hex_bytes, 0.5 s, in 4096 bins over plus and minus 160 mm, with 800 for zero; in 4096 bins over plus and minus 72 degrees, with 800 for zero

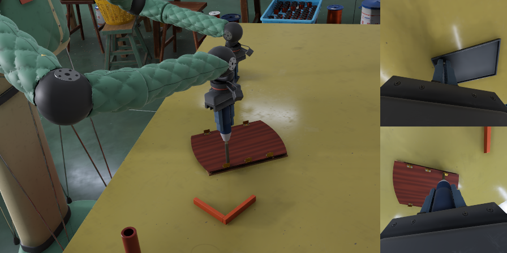R 44 722 1133, 2 100 -4, -76 -1 -65, 36. L 121 880 1777, -1 100 0, -77 -1 -64, 6. Camera 1655, -5 54 84, 100 9 0

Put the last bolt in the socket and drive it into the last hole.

7F98037E9800800800FFF7F98137B380C80186FFF3
